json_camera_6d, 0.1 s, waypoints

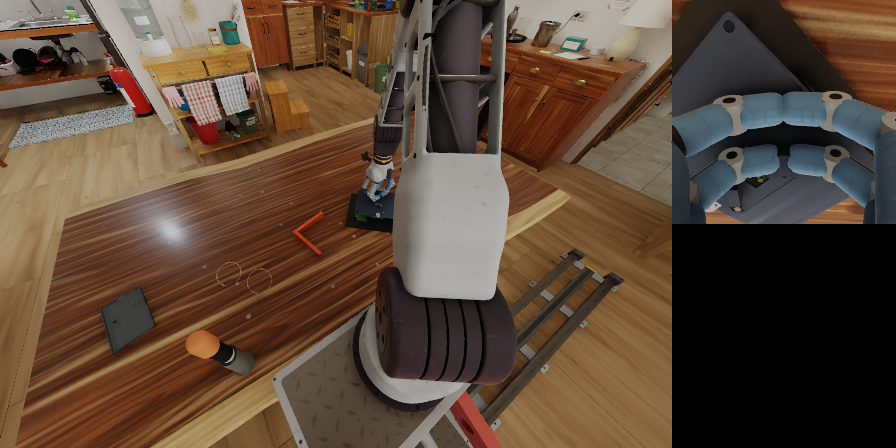R 147 -105 823, 0 65 76, 79 -46 40, 0, tips 18 -5 129, 18 5 129, -18 9 130, -18 -10 130. Base. Head -34 50. Camera 1376, 0 -64 -77
{"arm": {"position": [0.147, -0.105, 0.823], "rotation": [-0.609, -0.599, 0.519, 0.793, -0.462, 0.398], "gripper": 0.000, "thumb": [0.018, -0.005, 0.129], "index": [0.018, 0.005, 0.129], "middle": [-0.018, 0.009, 0.130], "ring": [-0.018, -0.010, 0.130]}, "base": [0.000, 0.000, 0.000], "head": [-0.595, 0.873]}

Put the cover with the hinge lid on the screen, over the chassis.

{"arm": {"position": [0.147, -0.103, 0.825], "rotation": [-0.602, -0.610, 0.515, 0.798, -0.455, 0.395], "gripper": 0.000, "thumb": [0.018, 0.001, 0.125], "index": [0.018, -0.005, 0.122], "middle": [-0.018, -0.004, 0.122], "ring": [-0.018, 0.004, 0.122]}, "base": [0.000, 0.000, 0.000], "head": [-0.583, 0.873]}
